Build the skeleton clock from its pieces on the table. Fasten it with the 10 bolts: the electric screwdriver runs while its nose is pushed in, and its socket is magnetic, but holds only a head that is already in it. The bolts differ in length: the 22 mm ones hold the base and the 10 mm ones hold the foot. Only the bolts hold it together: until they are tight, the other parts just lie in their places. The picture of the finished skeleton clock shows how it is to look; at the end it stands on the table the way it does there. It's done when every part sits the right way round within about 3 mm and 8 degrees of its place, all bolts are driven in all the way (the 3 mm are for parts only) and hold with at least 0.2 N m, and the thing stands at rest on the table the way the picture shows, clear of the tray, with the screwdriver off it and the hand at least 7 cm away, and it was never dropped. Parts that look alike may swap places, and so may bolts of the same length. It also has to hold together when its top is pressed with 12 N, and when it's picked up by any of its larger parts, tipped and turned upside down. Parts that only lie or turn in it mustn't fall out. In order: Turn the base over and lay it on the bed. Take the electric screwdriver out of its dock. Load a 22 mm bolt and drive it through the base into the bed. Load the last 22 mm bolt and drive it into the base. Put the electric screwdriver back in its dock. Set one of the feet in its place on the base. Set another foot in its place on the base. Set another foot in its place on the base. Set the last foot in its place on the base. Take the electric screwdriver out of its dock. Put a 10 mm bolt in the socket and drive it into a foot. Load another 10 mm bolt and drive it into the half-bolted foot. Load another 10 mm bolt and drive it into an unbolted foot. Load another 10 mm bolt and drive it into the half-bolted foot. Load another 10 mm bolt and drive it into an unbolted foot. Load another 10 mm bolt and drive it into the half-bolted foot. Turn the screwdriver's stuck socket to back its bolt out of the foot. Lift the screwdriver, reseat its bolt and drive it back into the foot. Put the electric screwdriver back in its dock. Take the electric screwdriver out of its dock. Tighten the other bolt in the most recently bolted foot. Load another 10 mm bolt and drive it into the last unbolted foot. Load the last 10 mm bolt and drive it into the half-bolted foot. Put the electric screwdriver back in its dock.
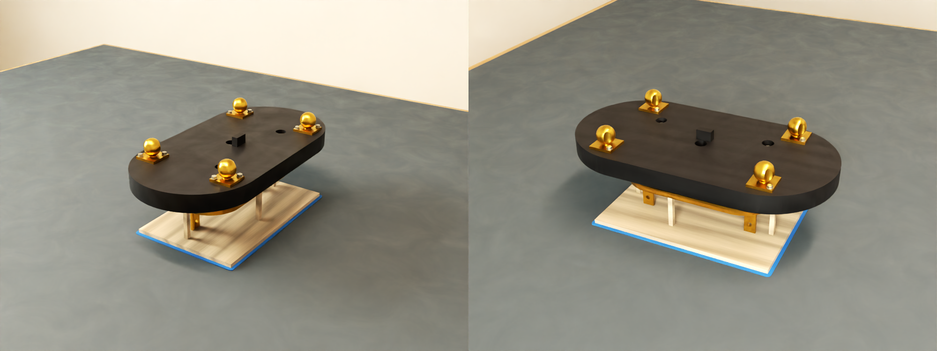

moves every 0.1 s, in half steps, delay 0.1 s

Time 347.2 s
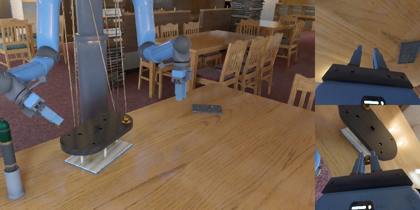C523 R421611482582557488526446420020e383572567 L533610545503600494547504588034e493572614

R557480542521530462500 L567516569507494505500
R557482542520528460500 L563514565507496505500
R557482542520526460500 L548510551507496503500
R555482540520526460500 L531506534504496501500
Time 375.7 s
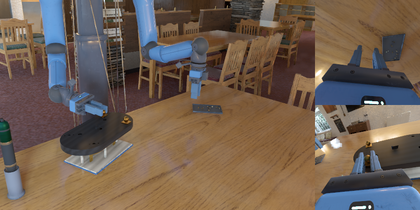C523 R454610506589512455455506411020e381573603 L550614562499600499542501591034e496572619

R500498502
R500494502
R502494502502500500500
R502500502
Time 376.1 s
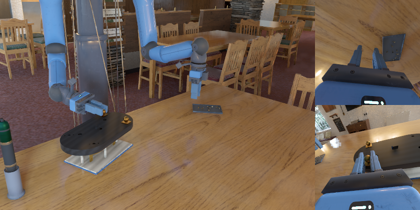C523 R454609506588513455454507411020e381572604 L550614562499600499542501591034e496573619

R500504502
hold
R500504500
R500506500
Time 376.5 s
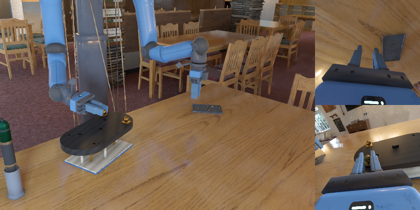C523 R454610506589513455454508411020e380572603 L550614562499600499542501591034e496572619

hold
hold
hold
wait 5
R500506502
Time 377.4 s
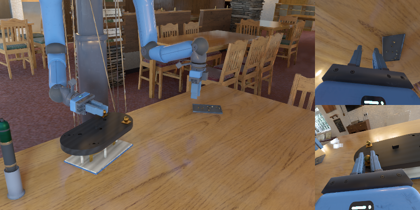C523 R454610506589512455454507411020e381572603 L550614562499600499542501591034e496572619

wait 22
R500506502
hold
hold
hold
hold
hold
hold
hold
hold
hold
hold
hold
R500502502
R498498502
R498496500
R498494498500500502500
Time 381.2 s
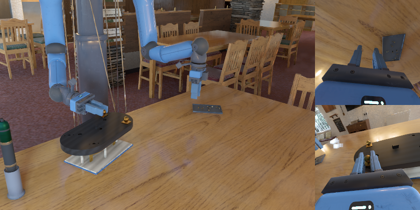C523 R454610506588513455454508411020e380572603 L550614562499600499542501591034e496573619

hold
R498502500
R498504500
R500504498
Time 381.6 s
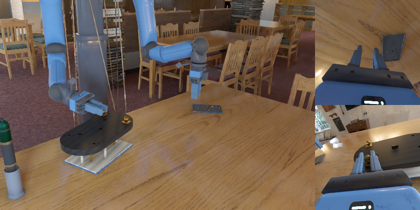C523 R454610506588514455454507411020e381572604 L550614562499600499542501591034e496572619

R500504498
R500506500
R500506500
hold
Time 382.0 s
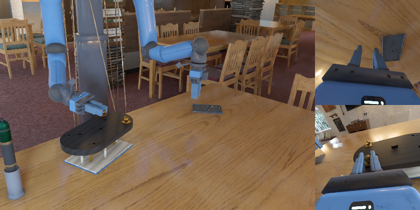C523 R454610506588513455454507411020e381572603 L550613562499600499542501591034e496572619

R500506500502500502500
hold
hold
hold
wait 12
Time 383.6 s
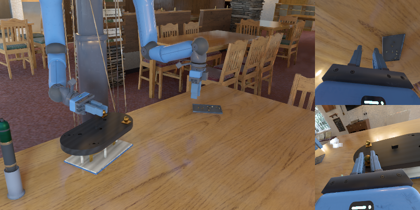C523 R454610506589514455454507411020e381572603 L550614562499600499542501591034e496572619

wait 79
R498504500
R498500500500500500500
R498498500500500498500
R498498500497502494500
R500496500497502494500
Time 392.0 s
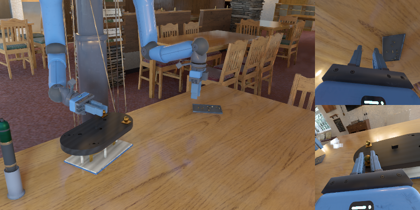C523 R454610506589512455454508411020e381573603 L550614562499600499542501591034e496573619

R500496500497500494500
R500498500495500495500
R500500500495500493500
R500498500497500492500
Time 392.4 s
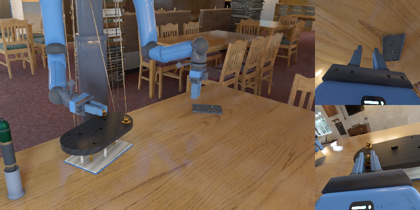C523 R454610506589507454454507411020e381573603 L550614562499600499542501591034e496572619

R500498500497500494500
R500498502497500494500 L500500500
R500498502497500494500
R498498502497500494500
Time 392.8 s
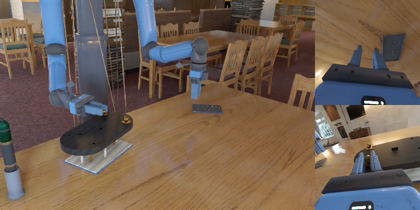C523 R454609506589502454454508411020e381573602 L550614562499600499542501591034e496572619

R498498500497500494500
R500498500497500494500
R502500500
R500502500
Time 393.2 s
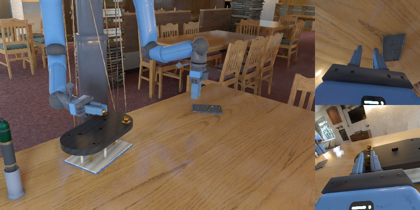C523 R454609506589497454455507411020e382573601 L550614562499600499542501591034e496572618

R500504500
R500506500
R500506500
R500504500
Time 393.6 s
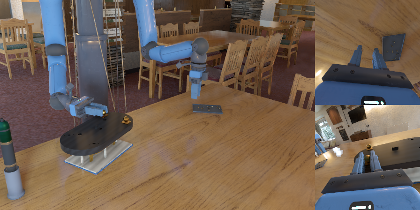C523 R454610506589497454455507411020e382573600 L550614562499600499542501591034e496572618

R500502500
hold
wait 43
R500502500500500500515
R500502500500500500514
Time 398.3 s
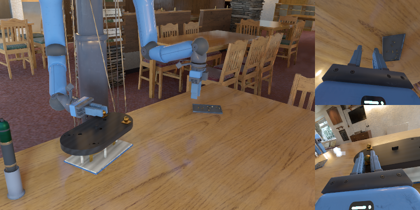C523 R454610506589497454455507411020e382573600 L550614562499600499542501591034e496572619

hold
hold
hold
hold
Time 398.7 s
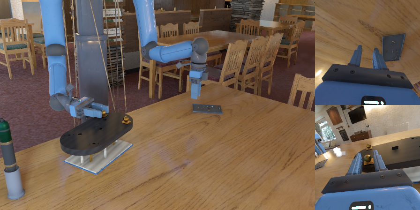C523 R454611506589497454455508411034e382573599 L550614562499600499542501591034e496572619

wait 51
R494498503
R479496511498498502500
R466490517495496507500
R463486510488492514500
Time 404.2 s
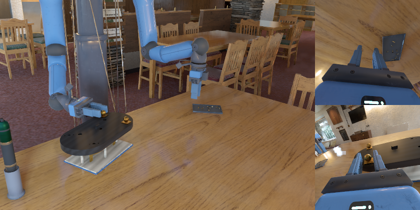C523 R452610507589497455455507411034e382573601 L550614562499600499542501591034e496572619

R468486501483486523500
R471488492478480530500
R470494488475476534500
R468500489475476536500
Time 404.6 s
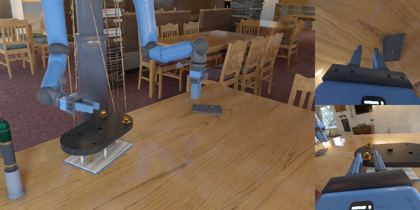C523 R444608508593507464465489407034e385573602 L550614562499600499542501591034e496572619

R468502489475474536500
R466506489477472536500
R466508487477472536500
R468510487477470538500
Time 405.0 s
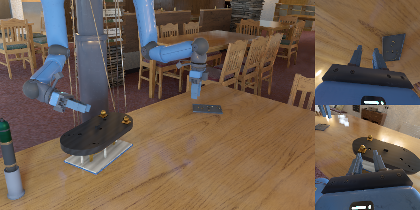C523 R437608505594527479490465407034e386574595 L550614562499600499542501591034e496572618

R470510488479470538500
R466512489481470535500
R464514489481468535500
R464514487481468537500
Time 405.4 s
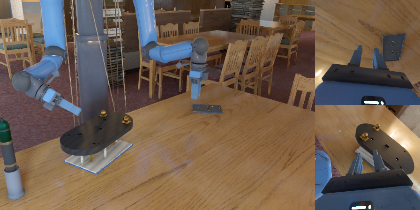C523 R429611502586550494522452415034e386574586 L550614562499600499542501591034e496572619

R464516487484470539500
R462518488484470539500
R462518488486468539500
R459516486486468539500
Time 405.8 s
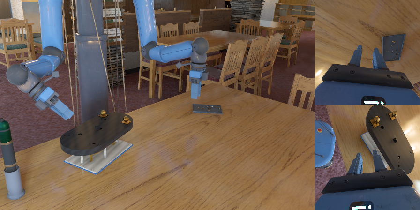C523 R421614499569573504554452431034e385574577 L550614562499600499542501591034e496572619

R457514486486470539500
R453512485486472541500
R449506484486474543500
R445500486488474542500
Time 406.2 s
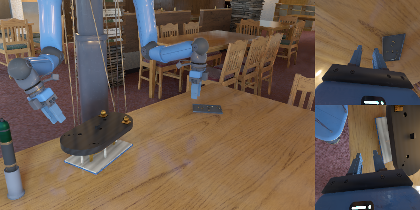C523 R411617496543590508580466451034e386573571 L550614562499600499542501591034e496572619

R445494486488476542500
R451488485488482538500
R459486486489486532500
R470488490493490523500
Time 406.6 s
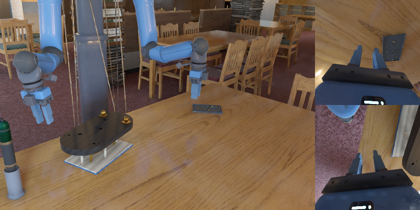C523 R400616493512599504594490468034e387573569 L550614562499600499542501591034e496572619

R481490493496494515500
R491496497499498508500
hold
R500500500500500500500
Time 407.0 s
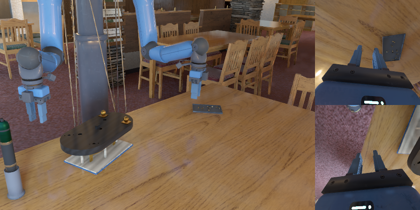C523 R395614491499600501596501474034e388573568 L550614562499600499542501591034e496572619

hold
hold
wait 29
B500497501
B501491504
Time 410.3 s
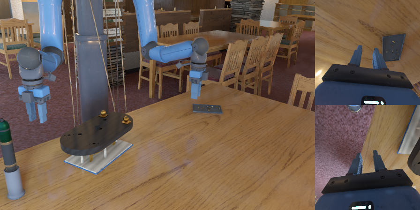C523 R395614491499600501596501474034e388573568 L550614562499600499542501591034e496572619

B503483507
B504475509
B505466512
B506459516
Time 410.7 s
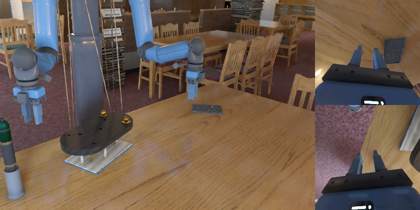C523 R391614486499600500597501476034e383573564 L545614561499600499540502592034e490572616

B507454518
B507448520
B508443522
B509440524
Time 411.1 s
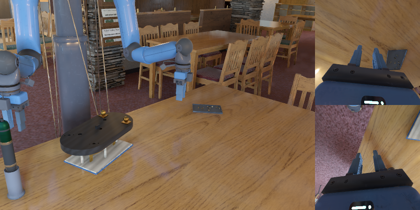C523 R381614472499600500598501482034e369573550 L530614555499600499535501594034e474572608

B510437525
B510435525
B510434525
B510434526
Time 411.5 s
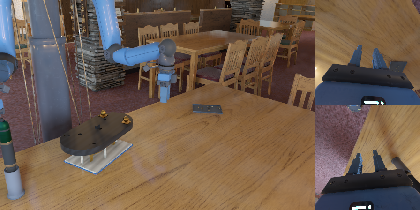C523 R370614453499600500599501489034e352573531 L511614547499600499528501596034e452572596

B510436525
B509438524
B509442523
B508446521
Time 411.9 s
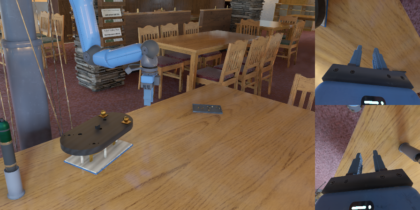C523 R360614433499600500600501497034e336573509 L494614538499600499520501598034e431572582

B507452519
B506457517
B505464514
B504471511
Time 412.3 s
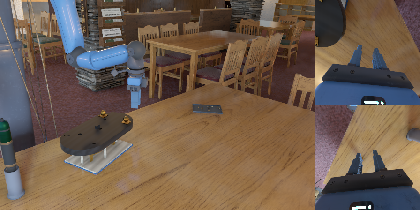C523 R353614417499600501600501502034e325573492 L481614530499600499515501599034e415572570

B503480508
B502488505
hold
hold
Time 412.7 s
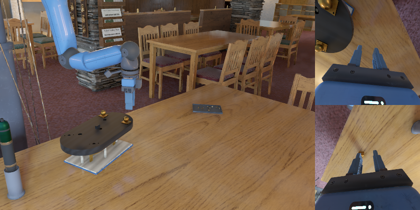C523 R351614412499600501600501504034e321573484 L477613527500600499513501599034e408572564

hold
hold
hold
hold
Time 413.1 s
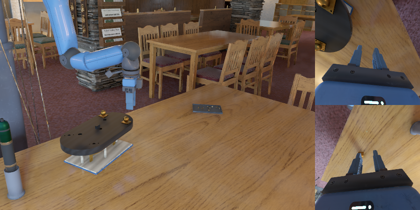C523 R352614412499600500600501504034e321573484 L477614528499600499513501599034e409572565

hold
hold
hold
hold
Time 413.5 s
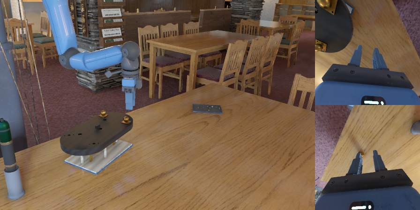C523 R351614412499600500600501504034e320573484 L477614527499600499513501599034e408572564

hold
hold
hold
hold
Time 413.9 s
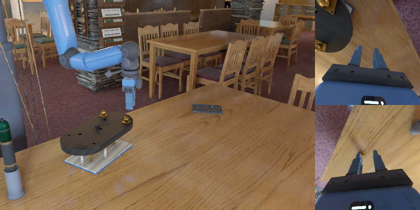C523 R352614412499600500600501504034e321573484 L477614527499600499513501599034e409572564

hold
hold
hold
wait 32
R500500500500498500500
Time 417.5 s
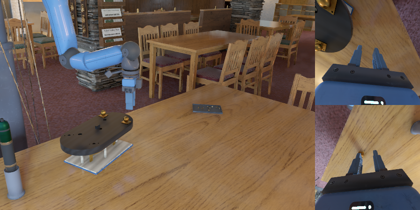C523 R352614412499600500600501504034e321573484 L477614527499600499513501599034e408572564

R498500498500490500500
R497502496502478500500
R497504494502468500500
R495506491502458498500
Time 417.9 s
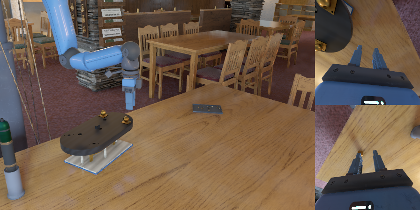C523 R351615412499600501599501516034e321572483 L477614527499600499513501599034e408572564

R494506489502448498500
R494506487504442497500
R492506487504438497500
R490508487502438498504
